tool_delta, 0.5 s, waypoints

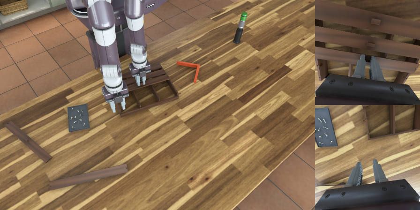R -159 871 700, 1 100 0, 92 -1 39, 32. L -76 961 936, 0 100 1, 92 0 39, 17. Base. Camera 1022, 1 77 63, 100 -1 0

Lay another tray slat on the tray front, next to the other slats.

R500500500 L499502506500500500483 B500500500
